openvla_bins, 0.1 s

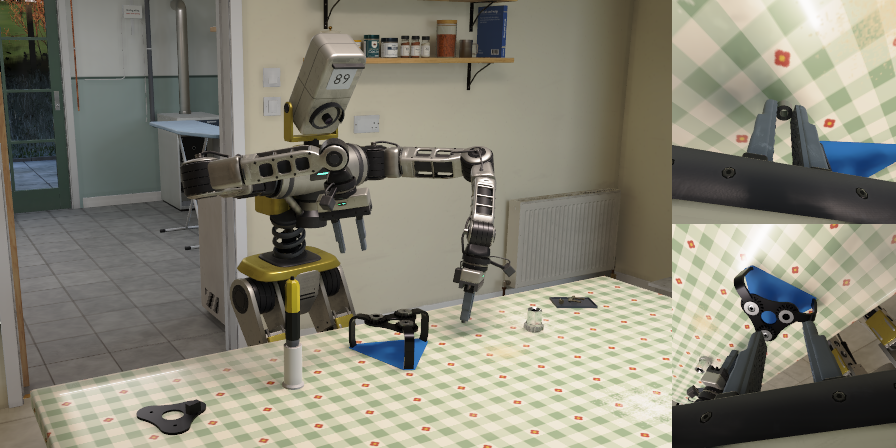R 37 47 1663, 19 92 34, -97 14 19, 36. L 326 229 1910, -16 98 12, -31 6 -95, 15. Base. Camera 703, 0 -97 -23

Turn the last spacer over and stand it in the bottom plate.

142 131 139 141 129 106 84 124 117 123 115 119 148 1 128 128 128
